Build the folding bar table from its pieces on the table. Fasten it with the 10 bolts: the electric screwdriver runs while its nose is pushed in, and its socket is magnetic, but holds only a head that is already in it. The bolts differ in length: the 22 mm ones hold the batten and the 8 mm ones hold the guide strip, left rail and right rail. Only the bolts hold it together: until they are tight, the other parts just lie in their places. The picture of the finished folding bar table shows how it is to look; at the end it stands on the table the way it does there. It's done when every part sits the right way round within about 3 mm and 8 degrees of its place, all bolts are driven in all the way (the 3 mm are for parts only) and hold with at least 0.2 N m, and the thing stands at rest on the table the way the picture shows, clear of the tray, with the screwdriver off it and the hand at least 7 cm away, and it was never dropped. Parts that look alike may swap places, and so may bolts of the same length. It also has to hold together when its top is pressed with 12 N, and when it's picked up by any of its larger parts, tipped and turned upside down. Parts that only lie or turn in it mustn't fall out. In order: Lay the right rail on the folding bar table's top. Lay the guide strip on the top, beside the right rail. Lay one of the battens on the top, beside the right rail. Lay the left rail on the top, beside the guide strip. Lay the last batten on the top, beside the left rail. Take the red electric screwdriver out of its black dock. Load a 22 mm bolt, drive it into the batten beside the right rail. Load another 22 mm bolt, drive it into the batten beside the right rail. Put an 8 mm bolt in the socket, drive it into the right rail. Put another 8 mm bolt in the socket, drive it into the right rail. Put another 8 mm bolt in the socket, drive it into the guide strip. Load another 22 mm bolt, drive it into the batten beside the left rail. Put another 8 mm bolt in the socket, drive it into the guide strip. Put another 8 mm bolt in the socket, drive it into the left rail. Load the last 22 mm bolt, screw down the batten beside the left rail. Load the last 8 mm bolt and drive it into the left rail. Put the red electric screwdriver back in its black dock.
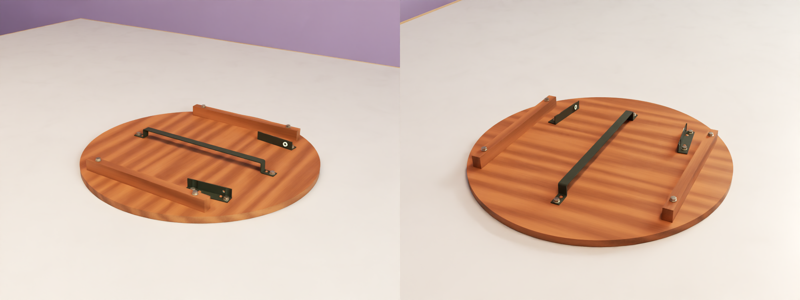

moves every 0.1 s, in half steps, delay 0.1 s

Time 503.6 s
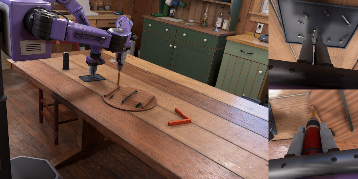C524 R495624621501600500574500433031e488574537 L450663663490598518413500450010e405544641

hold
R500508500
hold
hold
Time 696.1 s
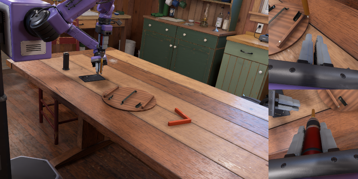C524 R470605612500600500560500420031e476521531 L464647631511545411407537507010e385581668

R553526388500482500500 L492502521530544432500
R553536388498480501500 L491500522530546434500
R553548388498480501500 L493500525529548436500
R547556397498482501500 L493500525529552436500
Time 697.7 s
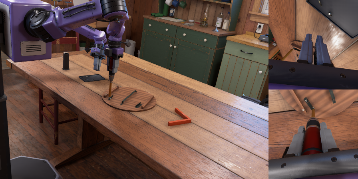C524 R486625580500600500574500433031e484534504 L459649647502583444570539560010e378576674

L491504524521574462500
L491504524521576464500
L491504524520578466500e495504503
L493506525520578468500
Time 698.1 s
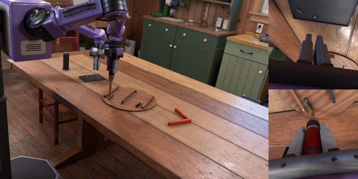C524 R486625580500600500574500433031e484534504 L458650651499589455596514526010e377576675

L490508526521580471500
L492508527520580473500
L490508526519582476500e496508501
L490508526517582478500
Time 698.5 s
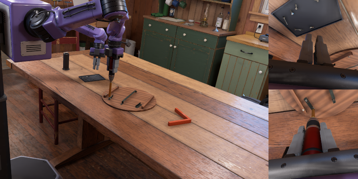C524 R486625580500600500574500433031e484535503 L456651655496594467598496479010e377577675

L491508524516582482500
L491506524515582484500
L491506524517584486500e501506496
Re504500501 L490506526516586488500
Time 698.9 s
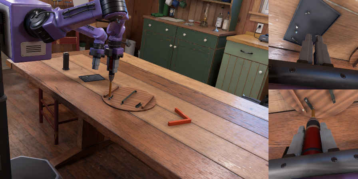C524 R486625580500600500574500433031e484535503 L455652659494597478575491435010e377578675

L491508524515586492500
L491508524514584494500
L493506525514584496500
L493512525513578498500e501510498
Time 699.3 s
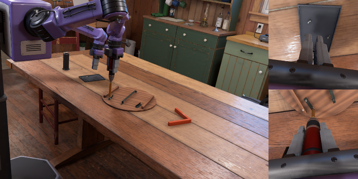C524 R486625580500600500574500433031e485535503 L453654664491599491534495406010e377579675

L494530519510562501500
L497546512506544500500
L498550506
L499544502
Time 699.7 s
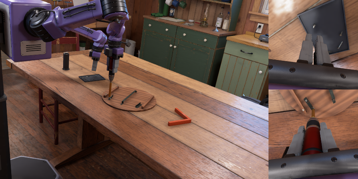C524 R486625580500600500574500433031e485535503 L452659667490599500499500400010e377582673

hold
L498512499500500500500
hold
hold
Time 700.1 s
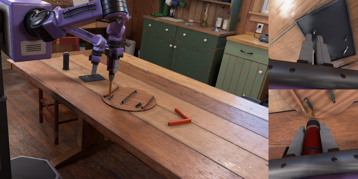C524 R486625580500600500574500433031e485535503 L452663667490599500497500400010e378584672

hold
hold
hold
hold
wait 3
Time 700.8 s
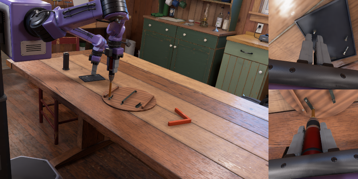C524 R486625580500600500574500433031e485535503 L452663667490599500497500400010e378583672

hold
hold
hold
hold
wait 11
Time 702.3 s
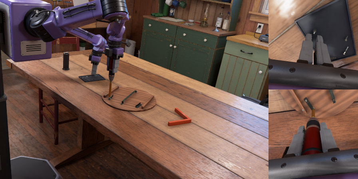C524 R486625580500600500574500433031e485535503 L452663667490599500497500400010e378583672

hold
hold
hold
hold
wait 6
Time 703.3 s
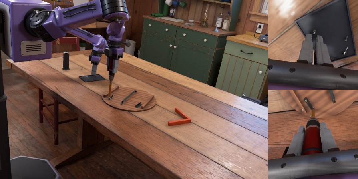C524 R486625580500600500574500433031e485535503 L452663667490599500497500400010e378583672

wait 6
R498498499
R494502498
R492504498
R492506498
R497504497
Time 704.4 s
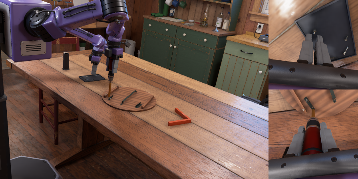C524 R485625580500600500574500432031e485535503 L452663667490599500497500400010e378583672

R499504498
R498504499
R498504499
R499504502
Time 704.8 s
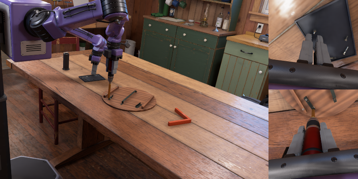C524 R485626580500600500574500433031e485535503 L452663667490599500497500400010e378583672

R500502500
hold
hold
hold
hold
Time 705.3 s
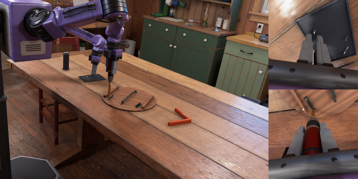C524 R485626580500600500574500433031e485535504 L452663667490599500497500400010e378583672

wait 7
R500498500
R500494500
hold
R501496502
R499500502
R499502502
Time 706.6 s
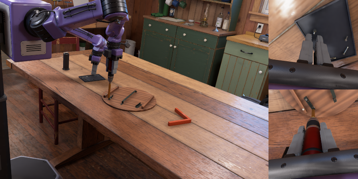C524 R485626580500600500574500432031e485535504 L452663667490599500497500400010e378583672

R500504500
hold
hold
hold
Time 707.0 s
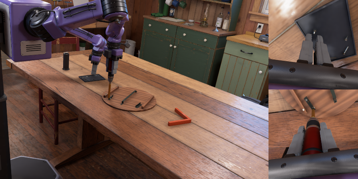C524 R485626580500600500574500433031e485535504 L452663667490599500497500400010e378583672

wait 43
R500498500
R500496500
R500494500
hold
